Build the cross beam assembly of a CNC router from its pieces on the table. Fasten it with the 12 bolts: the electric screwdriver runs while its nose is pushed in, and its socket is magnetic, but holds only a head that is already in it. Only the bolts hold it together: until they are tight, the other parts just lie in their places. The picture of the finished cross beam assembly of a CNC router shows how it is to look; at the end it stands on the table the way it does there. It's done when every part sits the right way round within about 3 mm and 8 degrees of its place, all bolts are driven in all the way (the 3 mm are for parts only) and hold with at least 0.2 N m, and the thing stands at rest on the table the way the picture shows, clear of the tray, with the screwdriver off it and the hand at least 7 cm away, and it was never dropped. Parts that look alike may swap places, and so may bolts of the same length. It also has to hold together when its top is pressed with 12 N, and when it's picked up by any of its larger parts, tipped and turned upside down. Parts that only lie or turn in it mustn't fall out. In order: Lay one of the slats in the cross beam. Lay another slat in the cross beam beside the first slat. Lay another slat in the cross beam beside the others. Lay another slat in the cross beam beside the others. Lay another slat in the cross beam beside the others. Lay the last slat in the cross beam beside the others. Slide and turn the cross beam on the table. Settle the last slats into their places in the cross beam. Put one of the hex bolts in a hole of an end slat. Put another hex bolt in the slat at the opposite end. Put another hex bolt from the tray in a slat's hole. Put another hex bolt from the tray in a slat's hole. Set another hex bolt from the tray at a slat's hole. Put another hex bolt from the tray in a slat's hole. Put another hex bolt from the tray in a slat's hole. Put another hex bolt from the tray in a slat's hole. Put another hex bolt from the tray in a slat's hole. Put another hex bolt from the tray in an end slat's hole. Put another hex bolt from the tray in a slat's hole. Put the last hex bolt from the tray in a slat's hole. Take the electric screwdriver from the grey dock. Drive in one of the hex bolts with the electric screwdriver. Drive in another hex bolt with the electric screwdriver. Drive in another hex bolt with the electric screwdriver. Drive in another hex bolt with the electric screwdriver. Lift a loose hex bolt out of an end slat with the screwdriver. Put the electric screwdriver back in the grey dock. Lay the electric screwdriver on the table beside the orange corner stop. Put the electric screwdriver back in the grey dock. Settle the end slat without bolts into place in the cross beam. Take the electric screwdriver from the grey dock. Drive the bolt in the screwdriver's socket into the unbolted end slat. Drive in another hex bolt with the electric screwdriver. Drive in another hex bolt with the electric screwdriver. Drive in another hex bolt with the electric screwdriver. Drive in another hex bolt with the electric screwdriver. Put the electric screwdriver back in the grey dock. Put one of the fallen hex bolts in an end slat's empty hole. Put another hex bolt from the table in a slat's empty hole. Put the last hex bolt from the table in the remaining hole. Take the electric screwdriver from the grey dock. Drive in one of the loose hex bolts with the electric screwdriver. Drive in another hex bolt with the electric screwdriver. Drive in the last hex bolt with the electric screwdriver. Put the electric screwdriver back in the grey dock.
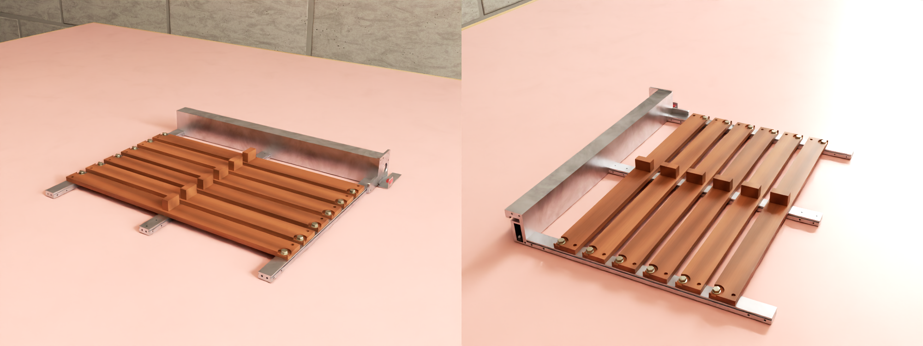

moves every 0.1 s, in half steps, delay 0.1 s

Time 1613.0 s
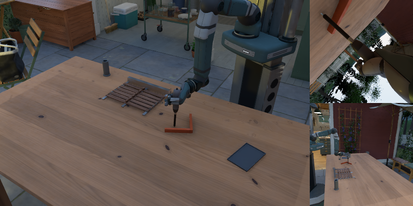C534 R507675525401502489511503401000t535564603i520538567m505536568e561580564

hold
hold
hold
hold
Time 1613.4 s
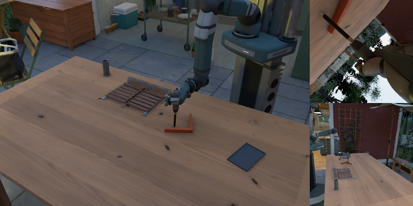C534 R507675525401503489511503401000t535564603i520538567m505536568e561580564

hold
hold
hold
hold
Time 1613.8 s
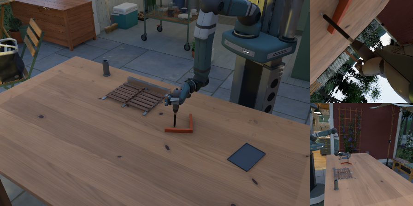C534 R507675525401503489511503401000t535564603i520538567m505536568e561580564

hold
hold
hold
hold
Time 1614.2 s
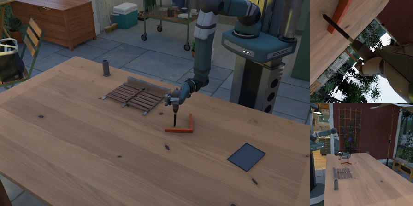C534 R507675525401503489511503401000t535564603i520538567m505536568e561580564

hold
hold
hold
hold
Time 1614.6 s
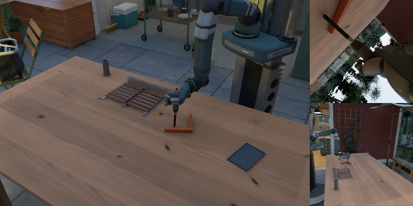C534 R507675525401503489511503401000t535564603i520538567m505536568e561580564

hold
hold
hold
hold
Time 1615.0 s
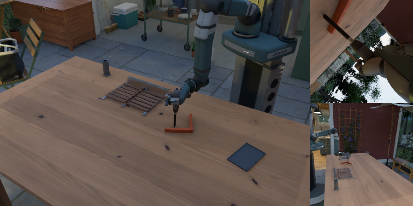C534 R507675525401503489511503401000t535564603i520538567m505536568e561580564

hold
Rm501508488
hold
hold
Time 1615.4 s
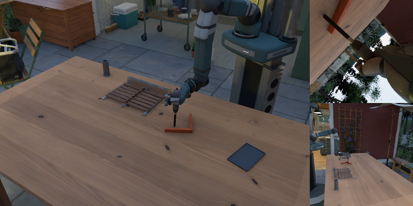C534 R507675525401503489511503401000t535564603i520538567m506536568e561580564

hold
Rm500508489
R500500500
hold
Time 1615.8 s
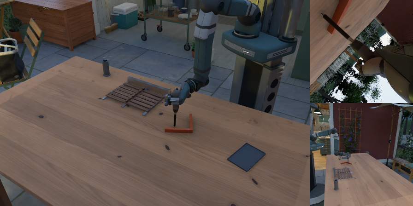C534 R507675525401503489511503401000t535564603i520538567m506536568e561580564

hold
hold
hold
hold
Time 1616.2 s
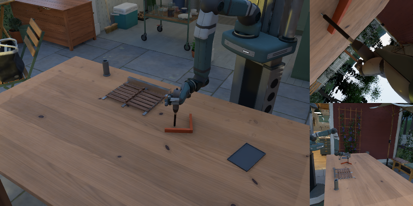C534 R507675525401503489511503401000t535564603i520538567m506536568e561580564

hold
hold
hold
hold
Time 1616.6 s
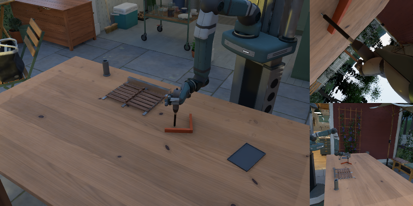C534 R507675525401503489511503401000t535564603i520538567m506536568e561580564

Ri501507491
hold
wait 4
R500498500m500508490
R500484491506498499500
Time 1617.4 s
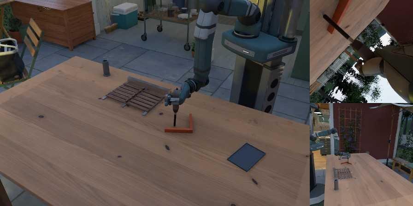C534 R507675525401503489511504401000t535564603i520538567m506536568e561580564

R498468479514496497500
R493466458520494496500
R491474437527490495500
R490488422528488494500
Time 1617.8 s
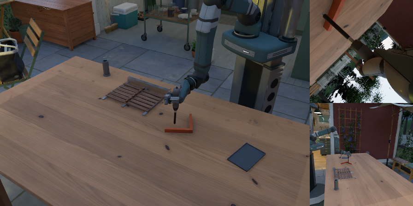C534 R507670520401505487514513402000t535564603i520538567m506536569e564572565

R494500417524488494500i500507491
R498506428516490496500
R503510446507492496500
R504516469501496497500
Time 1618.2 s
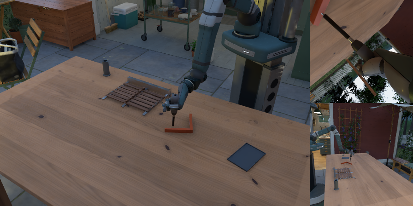C534 R504669504402509480522529407000t535564603i520538567m506536569e569569562

R504518486
R504512495
hold
hold
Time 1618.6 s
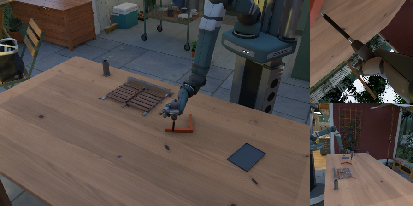C534 R505673500403510478524529407000t535564603i520538567m506536569e569572560

hold
hold
hold
hold
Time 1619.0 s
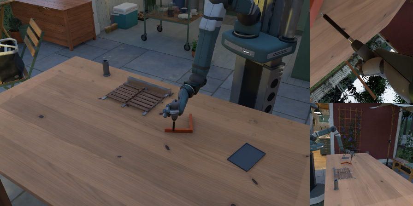C534 R505673499403510478524529407000t535564603i520538567m506536569e569572560

hold
hold
hold
hold
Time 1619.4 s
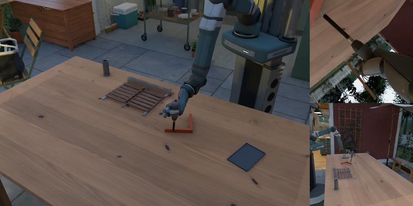C534 R505673499403510478524529407000t535564603i520538567m506536569e569572560

hold
hold
Ri500508491
hold
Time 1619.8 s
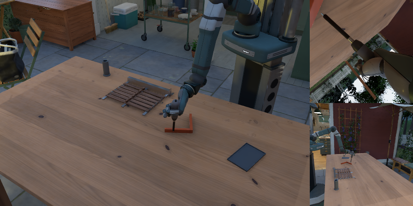C534 R505673499403510478524529407000t535564603i520538567m506536569e569572560

hold
hold
hold
Rm500508489
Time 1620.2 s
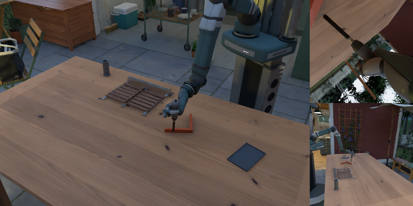C534 R505673499403510478524529407000t535564602i520538567m505536569e569572560

hold
R503498505
R503498510502500499500
R501498511504500500500
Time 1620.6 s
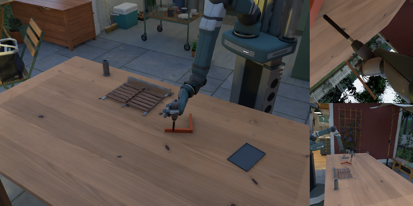C534 R505673500403510478524529407000t535564602i520538567m505536569e569572560

R500500504506500499500
R500500500508500498500i500507490
R500500500508498498500
R500500500508498498500
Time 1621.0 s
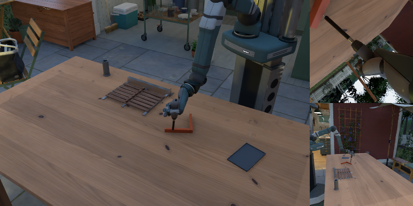C534 R505673501403511478524533409000t535564602i520539568m505536569e569571561

R502500499508498498500
hold
R503500501505500497500
hold
